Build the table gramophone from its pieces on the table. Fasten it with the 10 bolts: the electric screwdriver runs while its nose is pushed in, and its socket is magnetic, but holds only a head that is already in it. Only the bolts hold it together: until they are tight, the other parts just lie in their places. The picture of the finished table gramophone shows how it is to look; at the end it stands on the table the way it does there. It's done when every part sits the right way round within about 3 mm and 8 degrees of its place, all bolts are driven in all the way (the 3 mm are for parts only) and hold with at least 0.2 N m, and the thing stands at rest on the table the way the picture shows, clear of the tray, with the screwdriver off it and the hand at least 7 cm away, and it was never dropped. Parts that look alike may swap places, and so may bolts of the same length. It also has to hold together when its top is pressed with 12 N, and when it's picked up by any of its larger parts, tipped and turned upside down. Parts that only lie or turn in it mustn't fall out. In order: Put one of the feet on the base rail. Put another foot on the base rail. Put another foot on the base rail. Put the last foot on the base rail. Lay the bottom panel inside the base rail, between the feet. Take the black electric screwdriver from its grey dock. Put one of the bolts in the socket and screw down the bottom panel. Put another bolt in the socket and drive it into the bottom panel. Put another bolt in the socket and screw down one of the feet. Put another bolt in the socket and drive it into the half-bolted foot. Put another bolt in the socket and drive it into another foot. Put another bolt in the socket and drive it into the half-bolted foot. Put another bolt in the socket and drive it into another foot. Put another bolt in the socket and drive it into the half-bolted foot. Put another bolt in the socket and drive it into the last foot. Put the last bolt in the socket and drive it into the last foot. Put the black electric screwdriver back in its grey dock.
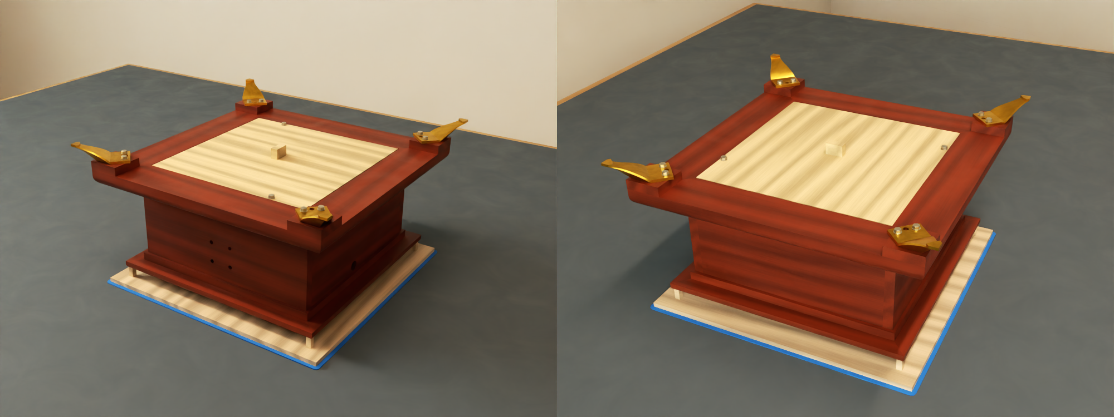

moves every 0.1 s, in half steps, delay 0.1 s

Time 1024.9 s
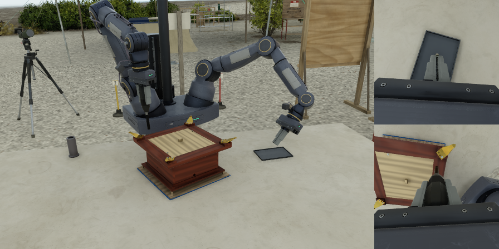C522 R461588543506600502428503569031e412505600 L595649565440576475461500592002e596552627

R581496511505500487500
R585498512505500487500
R588502511506500485500
R589502509504500484500
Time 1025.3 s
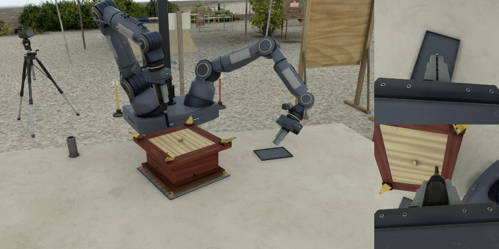C522 R479588545516599506429507570031e418505594 L595649565440576475461500592002e596552627

R587502508504500484500
R585500509505500487500
R583500512505500487500
R583502512506500485500
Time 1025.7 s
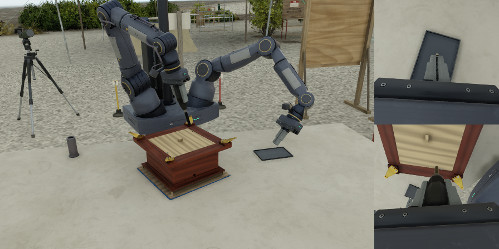C522 R498589547525596510429511570031e426506586 L595649565440576475461500592002e596552627

R583502512504500484500
R579502510503500486500
R584504511506500485500
R585508509506500485500
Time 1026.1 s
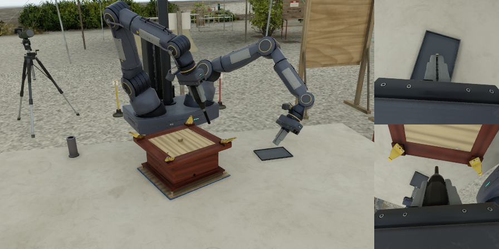C522 R516590549535593514431515571031e434508580 L595649565440576475461500592002e596552627

R584514506506500485500e544520458
R583522508506500485500
R580534509505500487500
R580544509503500486500
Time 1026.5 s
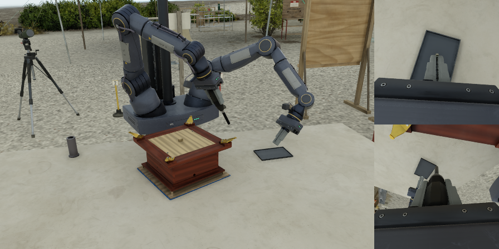C522 R534596550544588518432519571031e445513572 L595649565440576475461500592002e596551627

R578548505504502484500
R577548507506502485500
R573548509505500487500
R577548509503500486500
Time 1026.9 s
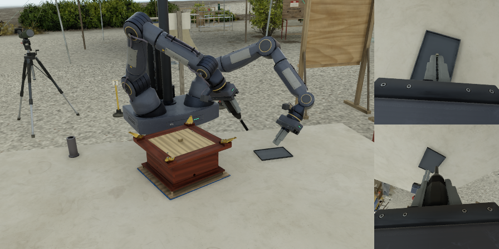C522 R551607552552583522435522572031e457521563 L595649565440576475461500592002e596551627

R576544508504500484500
R568542509505500487500
R560540511504500489500
R544530511502500492500
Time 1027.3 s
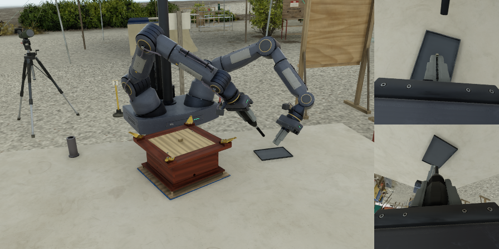C522 R567617554559577524437525573031e468531557 L595649565440576475461500592002e596551627

R527522509
R514512503499500497500
R503504502
hold
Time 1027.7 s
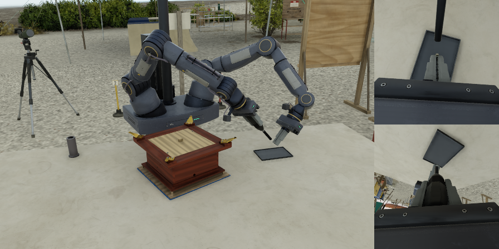C522 R572620555561576525437526573031e471535556 L595649565440576475461500592002e596551627

hold
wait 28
R501500503
R502502505
R505508507
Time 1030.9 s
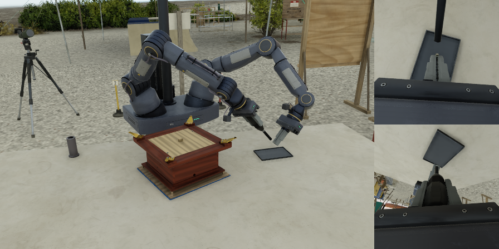C522 R572621555561576525437526573031e472535556 L595649565440576475461500592002e596551627

R509510508
R510510506
R509506505
R502502504
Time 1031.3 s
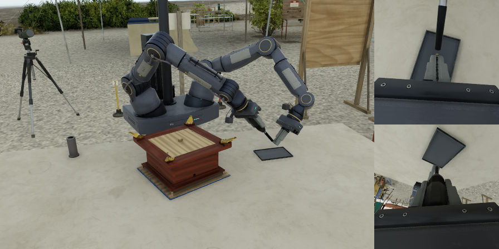C522 R574623557561576525437526573031e475537556 L595649565440576475461500592002e596551627

R501498503
R499498502
R499500502
hold
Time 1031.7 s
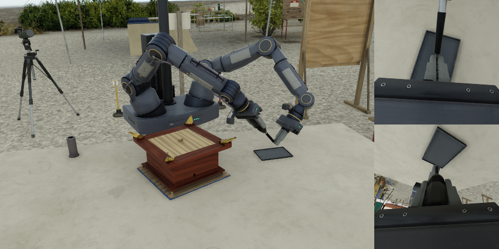C522 R575624557561576525437527573031e475538556 L595649565440576475461500592002e596551627

R499500502
hold
hold
R497498501
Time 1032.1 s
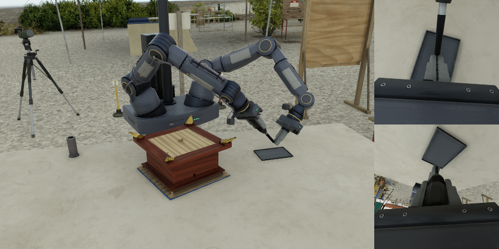C522 R575625557561576525437527573031e475538556 L595649565440576475461500592002e596551627

R497498501503504499500
R499498502511514504500
R500496500525528509500
R497498501541550516500e510496510
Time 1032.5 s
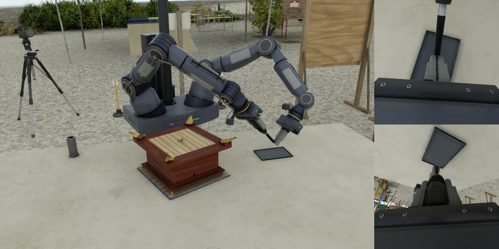C522 R576625557560576525444518581031e476538557 L595649565440576475461500592002e596551627

R495498502553568521500
R496498502558574524500 L497496501
R498498503560574525500
R498496503554568522500
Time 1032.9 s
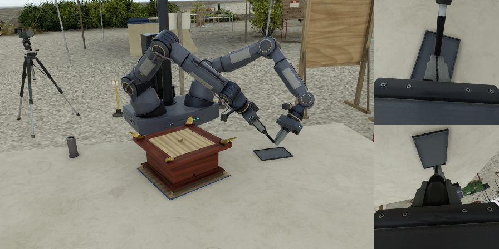C522 R576625558561575525493473596031e479535561 L595649565440576475461500592002e596551627

R500496504546560519500
R501496503532540513500
R502498501511512504500
R500498500483478493500
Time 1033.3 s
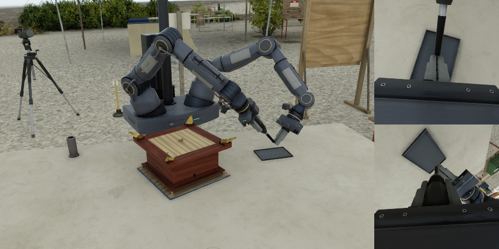C522 R576624558561576525524453585031e482533565 L596649565440576475461500592002e596551627

R499498502460450482500
R499498502447434477500
R499498502441426474500e482520467
R499500502440424473500
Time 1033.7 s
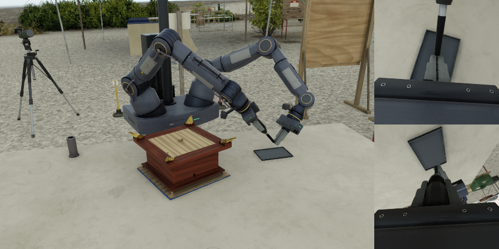C522 R576625558560576524479486597031e479535561 L596649565440576475461500592002e596551627

R497500501443428475500
R500498500453438478500
R500496500465454485500
R499496502480474491500
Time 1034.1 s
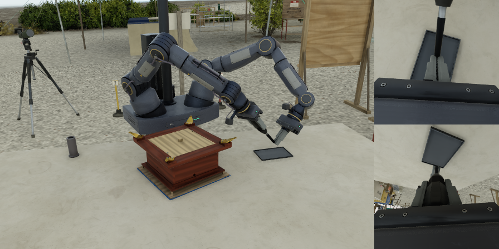C522 R576625557560576525439524576031e476538557 L595649565440576475461500592002e596551627

hold
hold
hold
hold
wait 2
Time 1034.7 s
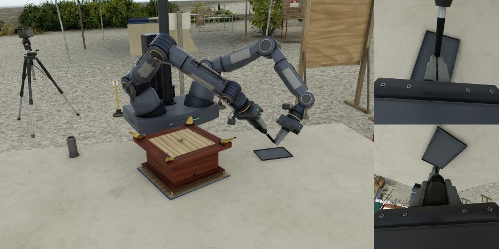C522 R576625557560576524437527573031e476538556 L595649565440576475461500592001e596551627

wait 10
L497500501500500500514
L497500501500500500508
hold
hold
hold
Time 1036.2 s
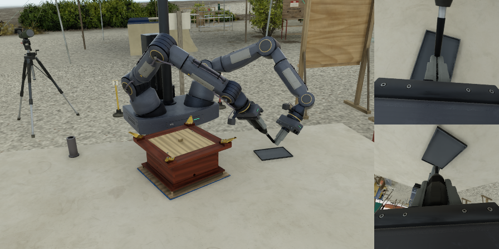C522 R576625558560576525437527573031e476538556 L595649565440576475461500592008e596552627

hold
L497498501
R496496500
R492492498
R484482496
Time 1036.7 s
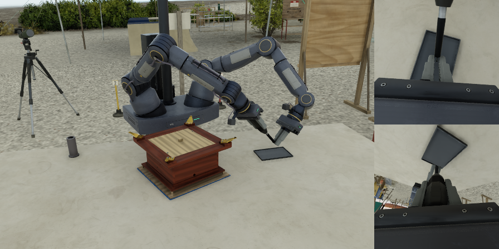C522 R576625557561576525437527573031e476538556 L595649565440576475461500592008e596552627

R475472495
R458464492500500504500 L496494502501500498500
R442456488499500506500 L497488505501500494500
R431452488495500509500 L498472512504500489500
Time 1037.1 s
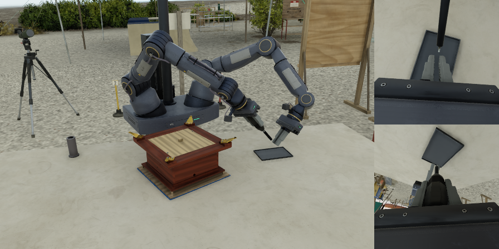C522 R570619556559577524437526573031e469532558 L595649565440577475461499592008e595550628

R419448489494502510500 L498452520508500482500
R415446491495500513500 L496430528511500472500
R415448488495500513500 L496414535514500467500
R416450489495500513500 L494404538516500463500
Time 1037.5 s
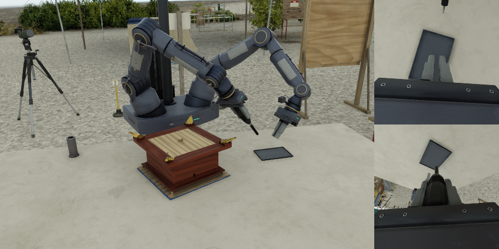C522 R553609553553582521435523572031e457520565 L595638570454587481461500592008e585533631

R416450489495500513500e445466528 L494404538517500461500
R416450487495498513500 L493402540515500461500
R417452485495500513500 L493406540516500463500
R417454488495500513500 L495418534514500467500
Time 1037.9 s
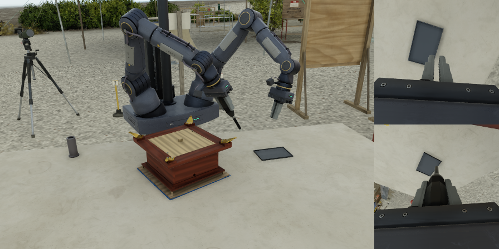C522 R536599551545588518433520571031e445513572 L594617578480598491461501592008e568515640

R415454491495500513500 L496430528514500471500
R415454491495500513500 L498452520509500480500
R418456490495500513500 L499474511506502490500
R416460489493500512500 L499488506503502495500
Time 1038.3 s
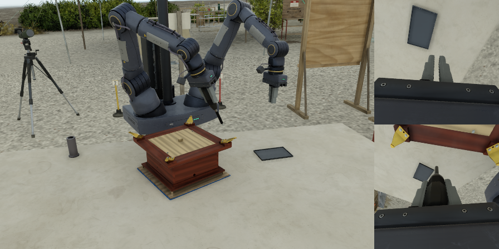C522 R518589548536592515431516571031e434508580 L594605583498600499461500592008e561510646

R413466487495500513500
R409476485494500515500
R410488484494500515500
R412496485495500513500
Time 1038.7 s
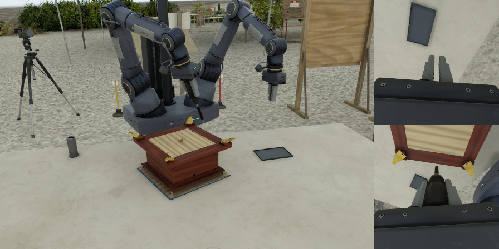C522 R500583546527596510430512570031e425506587 L594604583499600500462500592008e561510646

R411496486495500513500
R409496490495500513500
R413496492495500513500
R414498490495500513500
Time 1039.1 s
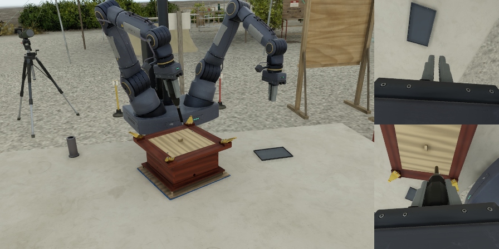C522 R482583543518598507429508570031e418505594 L594604583499600500462500592008e561510646

R413498487495500513500
R409498485494500515500
R411498486495500513500
R422500488496500511500
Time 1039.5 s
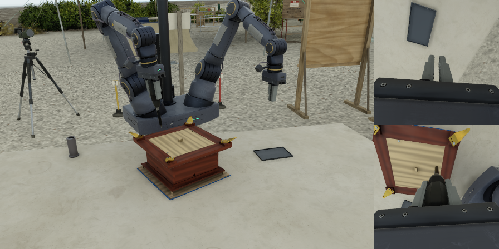C522 R463583540508600503428504570031e413505599 L594604583499600500462500592008e561510646

R430504490496500511500
R448508494495498509500
R467510497497500505500
R484508500
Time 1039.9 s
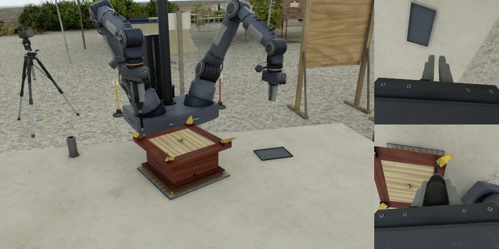C522 R450585537501600500428501569031e411505602 L594604583499600500462500592008e561510646

R495504502
R499500502
hold
hold
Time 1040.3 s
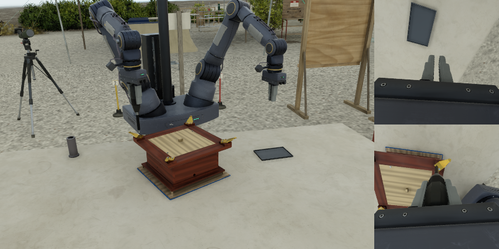C522 R449586537501600500428501570031e411505602 L594604583499600500462500592008e561510646

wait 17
R499498502
R501502503
R501508503
R500514504
R500516504
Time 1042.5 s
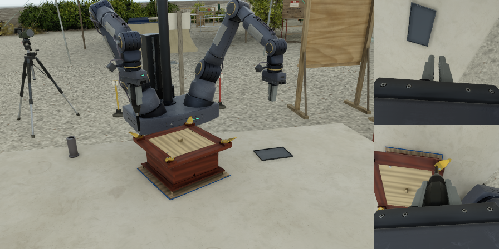C522 R449588537500600500428501570031e412505602 L594604583499600500462500592008e561510646

R500512504
R499504502
R500500500
R499500502
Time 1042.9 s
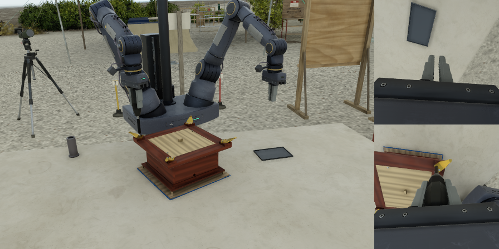C522 R449591538500600500428501570031e412505601 L594604583499600500462500592008e561510646

R499500502
R499500502
R499500502
R499500502
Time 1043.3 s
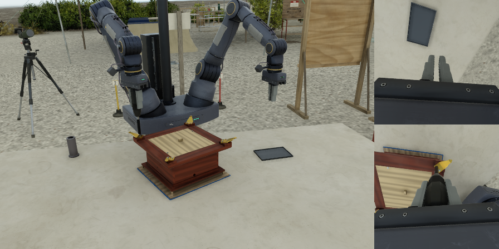C522 R449591537501600500428501570031e412505601 L594604583499600500462500592008e561510646

hold
R499498502
R500498500
R500500500
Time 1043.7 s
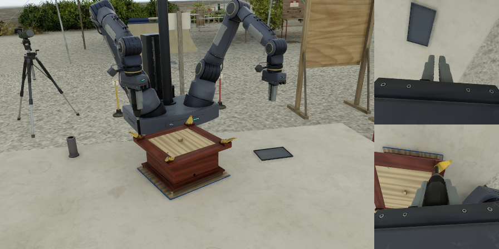C522 R449592537500600500428501570031e412505601 L594604583499600500462500592008e561510646

R501500503
R502500505
R501500507
R497500505
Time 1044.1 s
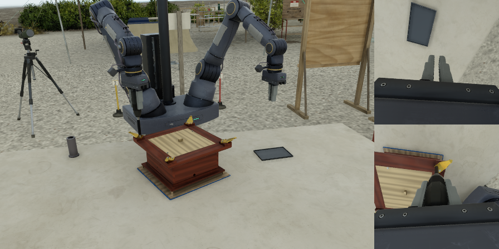C522 R449592538500600500428501570031e412505601 L594604583499600500462500592008e561510646

hold
R497496501
hold
R500498500
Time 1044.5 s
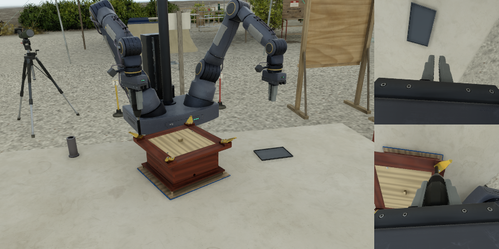C522 R449592538501600500428501570031e412505601 L594604583499600500462500592008e561510646

R502500501
R499500502
R499500502
R499498502
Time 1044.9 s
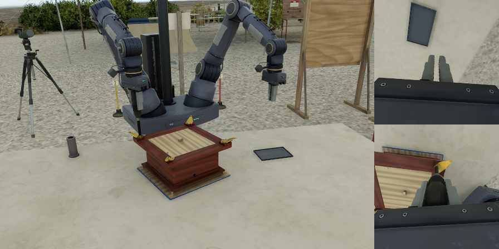C522 R449592538501600500428501570031e412505600 L594604583499600500462500592008e561510646

hold
hold
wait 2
R499498502
R499500502
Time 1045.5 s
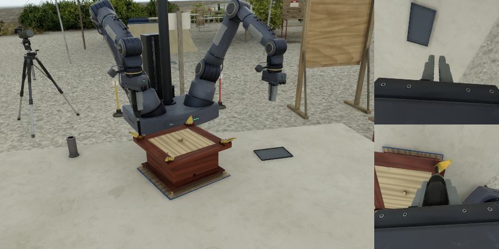C522 R449592538501600500428501570031e412505600 L594604583499600500462500592008e561510646

R499504502
R499506502
R499508502
R499510502
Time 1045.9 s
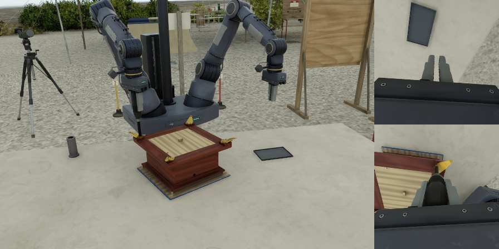C522 R449594538501600500428500570031e413505600 L594604583499600500462500592008e561510646

R499510502
R499508502
hold
hold
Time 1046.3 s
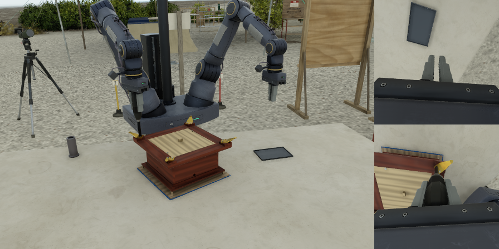C522 R449594538500600500428500570031e413505599 L594604583499600500462500592008e561510646

hold
R499506502
hold
hold
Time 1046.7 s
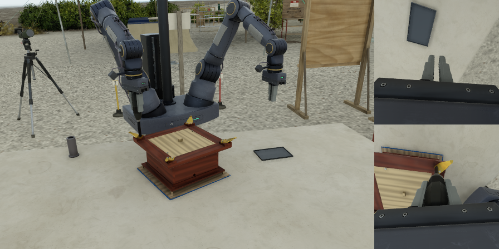C522 R449595538500600500428500570031e413505599 L594604583499600500462500592008e561510646

R498506503
hold
hold
R499506502
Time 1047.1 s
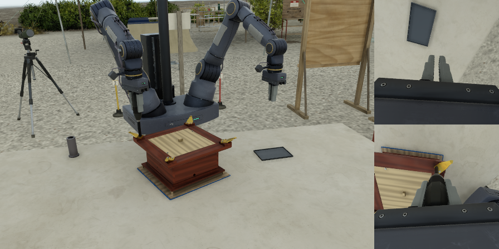C522 R449595538500600500428501570031e413505600 L594604583499600500462500592008e561510646

R499508502
hold
hold
hold
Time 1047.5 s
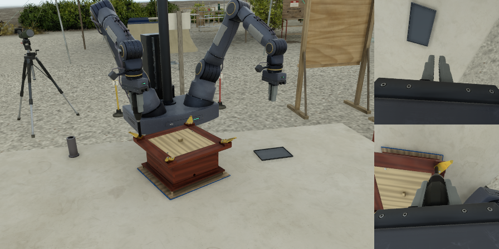C522 R449595538500600500428500570031e413505599 L594604583499600500462500592008e561510646

hold
hold
hold
hold
